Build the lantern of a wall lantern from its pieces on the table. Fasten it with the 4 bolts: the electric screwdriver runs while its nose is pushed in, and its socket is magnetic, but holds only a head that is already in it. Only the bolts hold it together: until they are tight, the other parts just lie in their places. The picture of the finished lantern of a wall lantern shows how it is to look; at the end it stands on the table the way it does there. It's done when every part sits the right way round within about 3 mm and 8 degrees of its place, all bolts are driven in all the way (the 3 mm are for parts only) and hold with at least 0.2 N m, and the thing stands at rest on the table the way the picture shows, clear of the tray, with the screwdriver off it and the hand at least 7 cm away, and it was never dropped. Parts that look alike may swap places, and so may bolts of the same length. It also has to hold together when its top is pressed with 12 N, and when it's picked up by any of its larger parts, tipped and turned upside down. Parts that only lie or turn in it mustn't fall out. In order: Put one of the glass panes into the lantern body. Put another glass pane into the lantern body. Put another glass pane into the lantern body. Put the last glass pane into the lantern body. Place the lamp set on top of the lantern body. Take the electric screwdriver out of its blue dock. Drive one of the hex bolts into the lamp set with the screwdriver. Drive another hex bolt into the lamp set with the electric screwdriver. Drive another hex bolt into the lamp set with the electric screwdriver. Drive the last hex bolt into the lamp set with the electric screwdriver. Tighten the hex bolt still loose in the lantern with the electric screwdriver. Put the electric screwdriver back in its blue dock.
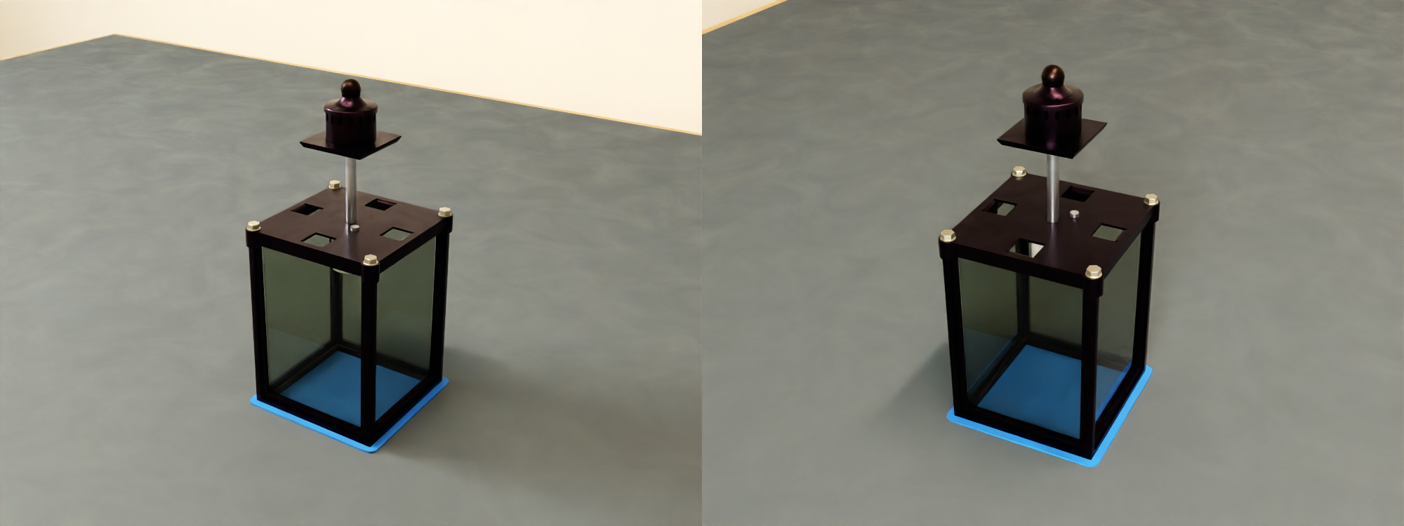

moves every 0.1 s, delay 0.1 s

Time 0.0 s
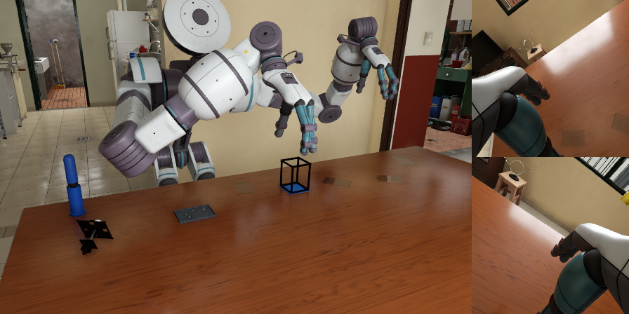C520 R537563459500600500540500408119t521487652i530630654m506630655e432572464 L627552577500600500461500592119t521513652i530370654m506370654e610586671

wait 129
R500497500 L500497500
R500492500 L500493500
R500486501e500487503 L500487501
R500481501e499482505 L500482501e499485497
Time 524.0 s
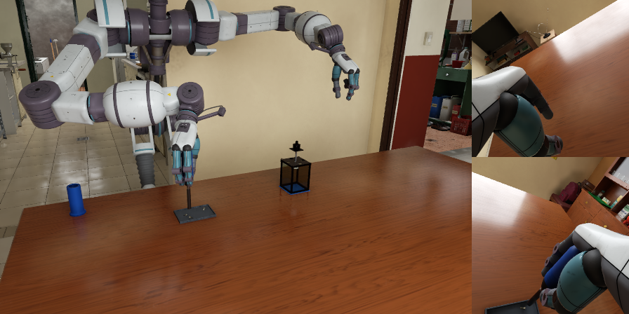C520 R466600483503599486478487403017t521537653i533575654m509574655e355553515 L609559605500600500445500583019t521469653i523415655m508446593e560482735

R480501495507513484500
R477503495508515481500
R475505496508516480500e462512518
R474508497509517479500
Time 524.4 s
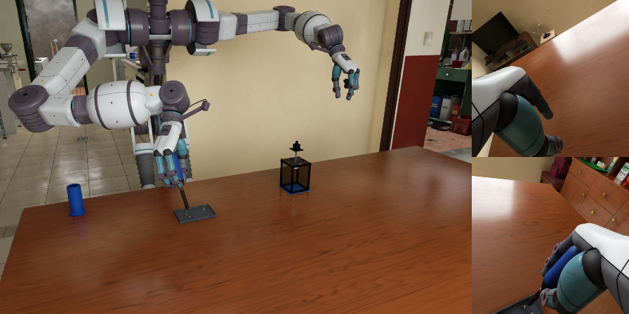C520 R459601481524597493459504409017t521537653i533575654m509574655e345557519 L609559605500600500445500583019t521469653i523415655m508446593e560482735

R475509498509517478500
R476511500509517478500e461513525
R476513503509517479500
R477514504509517479500
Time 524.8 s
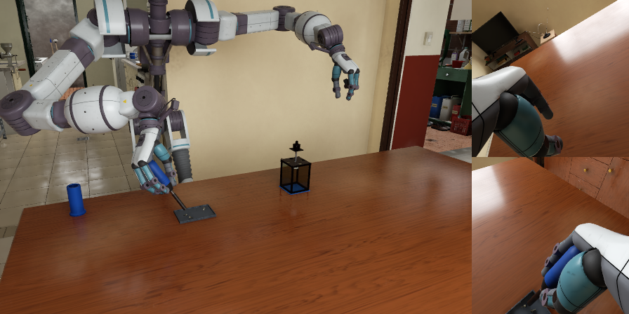C520 R450605481550586497444530423017t521537653i533575654m509574655e329562528 L609559605500600500445500583019t521469653i523415655m508446593e560482735

R477516505509517479500
R479516506508517479500e465508530
R482516507508516479500t504521494
R486516507508514481500
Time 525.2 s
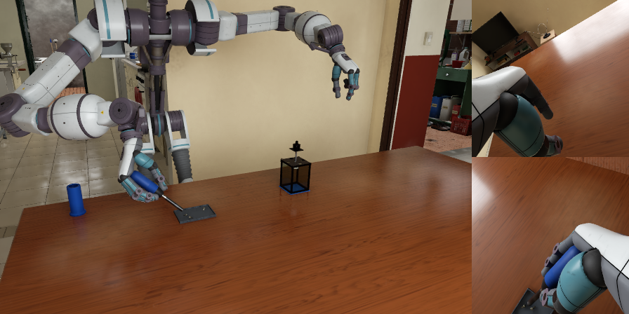C520 R442610482572569492440556442017t521538653i533575654m509574655e315566540 L609559605500600500445500583019t521469653i523415655m508446593e560482735

R489516507507512484500
R493514505505509489500
R496512503503506493500
R499508502502503497500
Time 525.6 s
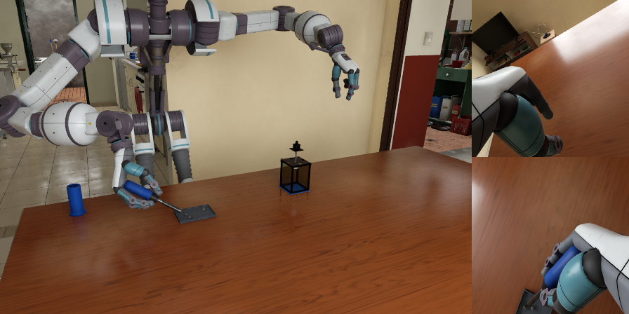C520 R439616484583554486445572457017t521538653i533576654m509574655e306570550 L609559605500600500445500583019t521469653i523415655m508446593e560482735

R500505500500502499500
R501502500
R500501500500500500500
R500499500
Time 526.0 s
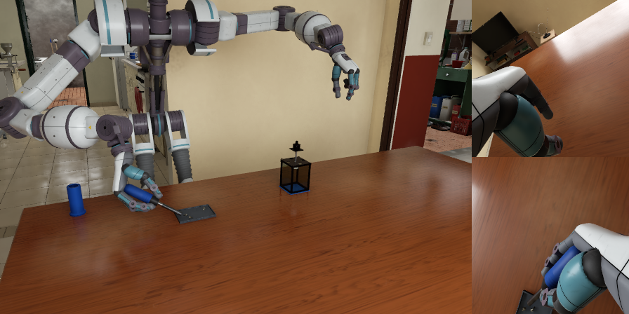C520 R439618484583553484446573459017t521538653i533576654m509574655e306571552 L609559605500600500445500583019t521469653i523415655m508446593e560482735

hold
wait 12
R500500500
R502500500
R504501500
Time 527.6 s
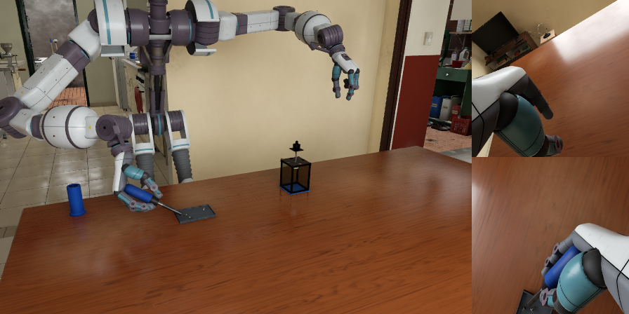C520 R439618484584553484446573459017t521538653i533576654m509574655e306571552 L609559605500600500445500583019t521469653i523415655m508446593e560482735

R506501500500501500500t505521494e505501497
R506501501
R506500501
R506501502
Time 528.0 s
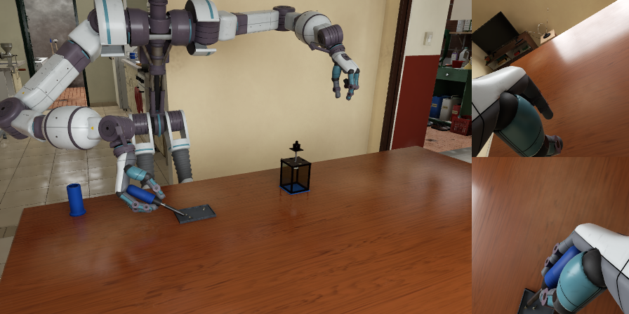C520 R441618484584552484446573459017t521538653i533576654m509574655e307572551 L609559605500600500445500583019t521469653i523415655m508446593e560482735

R505501501
R505502500
R503502500
R502502500
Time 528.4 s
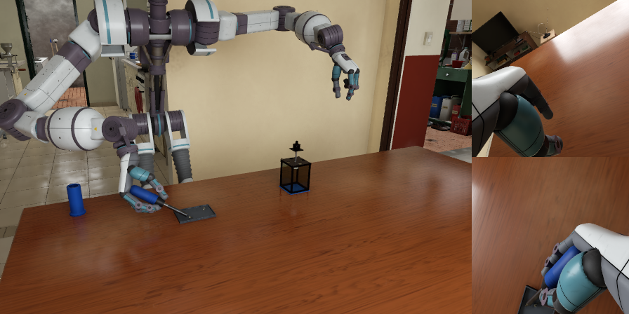C520 R443619485583553484446573459017t521538653i533576654m509574655e309573551 L609559605500600500445500583019t521469653i523415655m508446593e560482735

R500502500
R499502500
R499502500
R500502500
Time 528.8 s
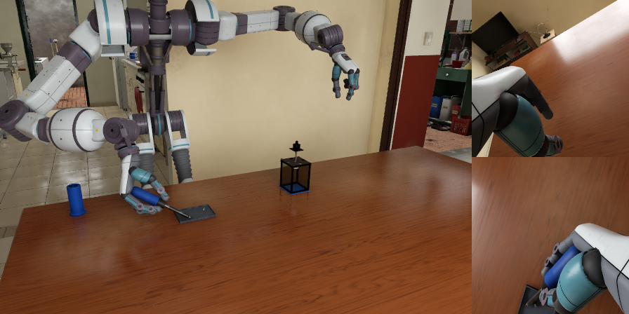C520 R444620485584553484446573459017t521538653i533576654m509574655e310574551 L609559605500600500445500583019t521469653i523415655m508446593e560482735

R500499500t504521493
Rm500494498
hold
hold
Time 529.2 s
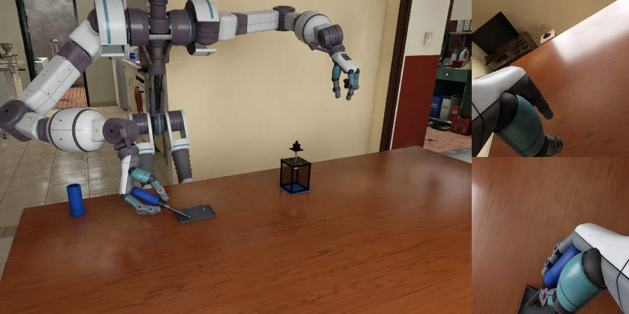C520 R444620485584552484446574459017t521538653i533576654m509574655e310574551 L609559605500600500445500583019t521469653i523415655m508446593e560482735

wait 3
R500500500
R501500500
R501500500500501500500
R502500500501501500500
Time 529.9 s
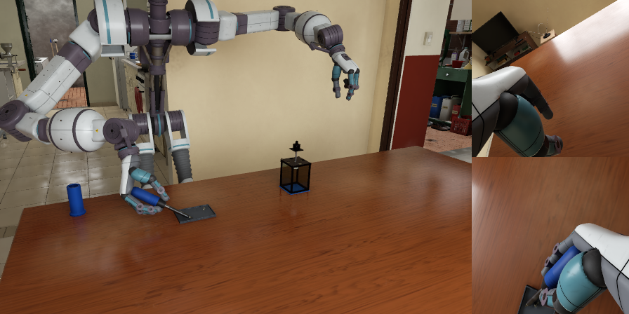C520 R444620485584552484446574459017t521538653i533576654m509574655e310574551 L609559605500600500445500583019t521469653i523415655m508446593e560482735

R503500500503501500500
R505500499503501500500
R505499499504502500500
R506500500504502500500
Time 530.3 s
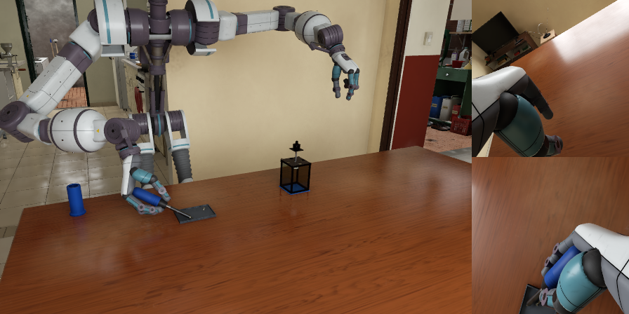C520 R445620484584552484446575463017t521537653i533576654m509574655e312575551 L609559605500600500445500583019t521469653i523415655m508446593e560482735

R505500500505502500500
R506500500505503500500
R505500500506504500500
R506500501505504500500
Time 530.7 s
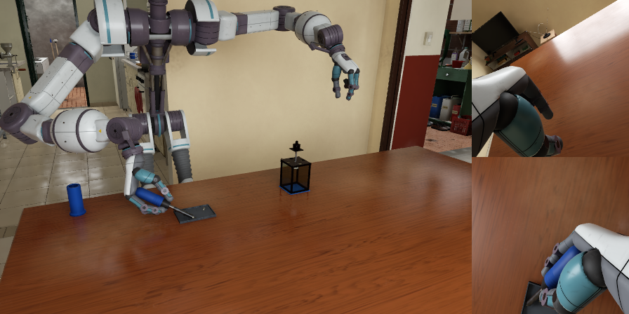C520 R448620484583553484445578470017t521538653i533576654m509574655e315576550 L609559605500600500445500583019t521469653i523415655m508446593e560482735

R505500500504502501500
R503500497503499501500
R501500494502495501500
R501500493502493500500t503521493
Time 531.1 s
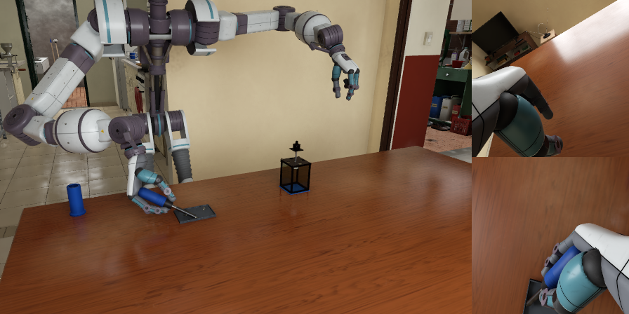C520 R449620484583554486445580475017t521537653i533575654m509574655e318577549 L609559605500600500445500583019t521469653i523415655m508446593e560482735

R501499493502493500500
R503499496503497501500
R505499498504500501500
R507499502505502501500e508499493
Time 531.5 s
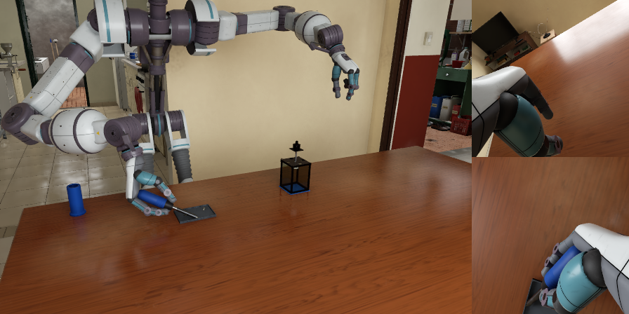C520 R450620482584554493447580474017t521537653i533575654m509574655e318576546 L609559605500600500445500583019t521469653i523415655m508446593e560482735

R506499502506502501500
R506499502506502501500
R505499501506503500500
R506499502505503500500
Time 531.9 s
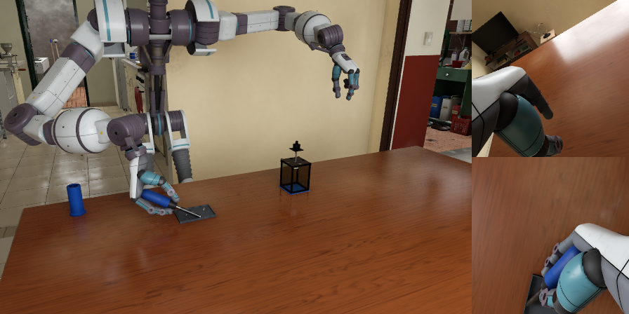C520 R453620483584555495446582482017t521537653i533575654m509574655e322576544 L609559605500600500445500583019t521469653i523415655m508446593e560482735

R506500502505502501500
R507499503506502501500t503521494
R507500502506503500500
R506500502506503500500m500494497
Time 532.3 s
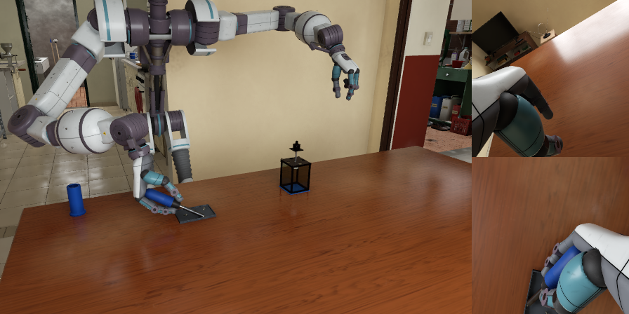C520 R455620484583555496445583491017t521537653i533576654m509574655e326577543 L609559605500600500445500583019t521469653i523415655m508446593e560482735

R505499502505502500500
R506499503505502501500
R507500503506502501500
R506500502506503500500
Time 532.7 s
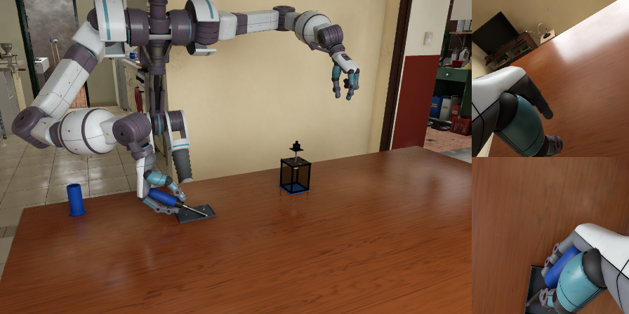C520 R457620485583555498445583499017t521538653i533575654m509574655e329578542 L609559605500600500445500583019t521469653i523415655m508446593e560482735

R505500502506503500500
R505500503505502500500
R506499501504502501500
R505499501503501501500
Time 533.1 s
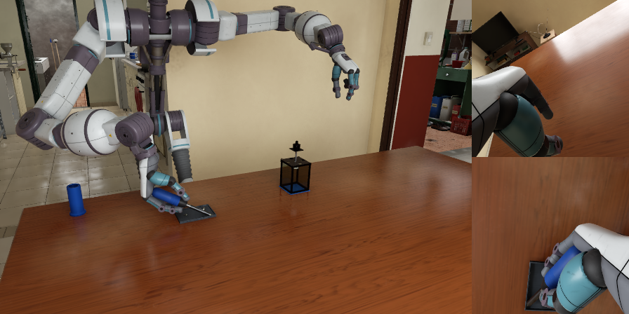C520 R460620486583555499445583507017t521537653i533575654m509574655e333579542 L609559605500600500445500583019t521469653i523415655m508446593e560482735

R504500501
R503500501
R503500501
hold
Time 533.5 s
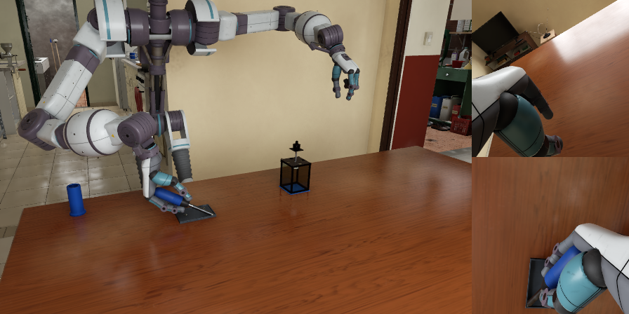C520 R461620486583556500445583509017t521538653i533575654m509574655e335579541 L609559605500600500445500583019t521469653i523415655m508446593e560482735

hold
hold
hold
hold
hold
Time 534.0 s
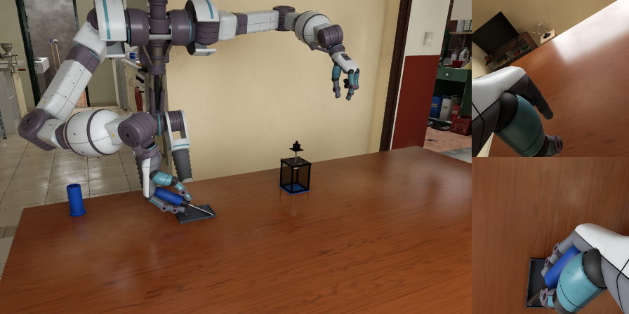C520 R461620486583556500445583509017t521538653i533575654m509574655e335579541 L609559605500600500445500583019t521469653i523415655m508446593e560482735

hold
R502501501499500500500
R502500501495498500500
R501500501489495500500
